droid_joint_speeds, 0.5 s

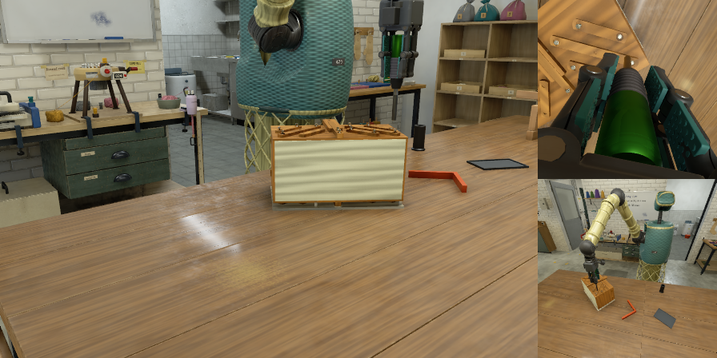R joints 143 13 -4 87 -9 -55 76, 815 -382 317, 0 0 -100, 99 16 0, 29. Torso joints 627. Base. Camera 1552 -1230 387, -79 54 -29, 56 83 -1

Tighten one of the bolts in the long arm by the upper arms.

[-0.05, 0.02, -0.01, -0.09, 0.00, -0.04, -0.03, 0.99, 0.000, 0.000, 0.000, 0.000]
